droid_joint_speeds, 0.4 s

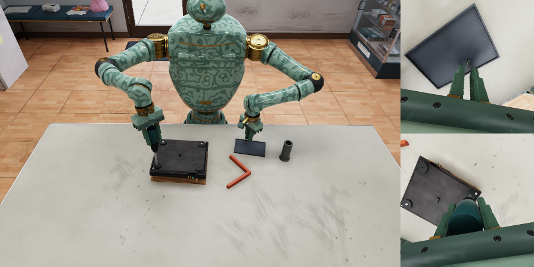R joints 105 39 -83 86 122 -102 39, 607 -194 225, 19 16 -97, 65 -76 0, 37. L joints 81 55 -92 129 -142 100 -9, 383 214 35, 0 0 -100, -80 -59 0, 11. Torso joints 244. Base. Camera 1397 13 991, -73 -3 -68, -3 100 0

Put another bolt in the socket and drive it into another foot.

[0.00, 0.00, 0.00, 0.00, -0.01, 0.01, 0.00, 0.75, 0.00, 0.00, 0.00, 0.00, 0.00, 0.00, 0.00, 0.90, 0.000, 0.000, 0.000, 0.000]
